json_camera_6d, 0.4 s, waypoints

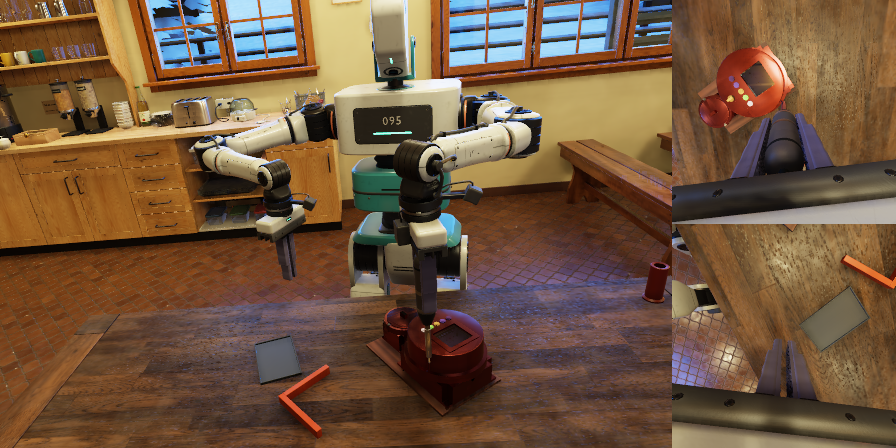R -116 124 1125, 10 91 40, -53 39 -75, 7. L 162 133 807, 13 89 43, 9 42 -90, 35. Base. Camera 718, -10 -91 -40
{"right": {"position": [-0.116, 0.124, 1.125], "rotation": [0.841, 0.138, -0.523, -0.532, 0.386, -0.754], "gripper": 0.007}, "left": {"position": [0.162, 0.133, 0.807], "rotation": [0.987, -0.157, 0.021, 0.086, 0.420, -0.904], "gripper": 0.035}, "base": [0.000, 0.000, 0.000]}

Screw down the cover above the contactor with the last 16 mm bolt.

{"right": {"position": [-0.115, 0.124, 1.126], "rotation": [0.840, 0.131, -0.526, -0.532, 0.386, -0.753], "gripper": 0.009}, "left": {"position": [0.162, 0.147, 0.813], "rotation": [0.988, -0.155, 0.025, 0.088, 0.418, -0.904], "gripper": 0.000}, "base": [0.000, 0.000, 0.001]}
